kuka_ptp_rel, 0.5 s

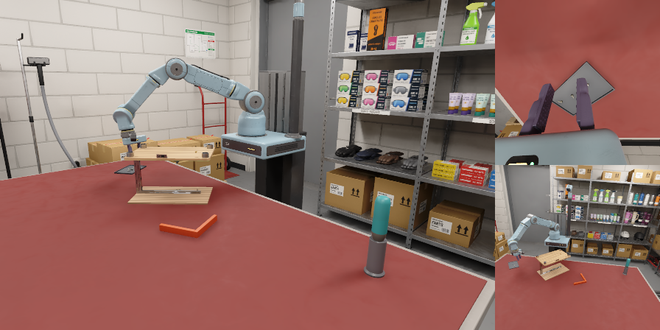R joints 24 62 -5 75 -1 59 34, 604 -254 95, -6 16 -99, 100 5 -5, 34. Torso joints 590. Base. Camera 1219 1221 450, -66 -71 -26, -73 68 1

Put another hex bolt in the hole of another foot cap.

PTP_REL {A1 1.35, A2 4.02, A3 -3.41, A4 2.08, A5 0.58, A6 -17.29, A7 0.53}
GRIP(20.3)
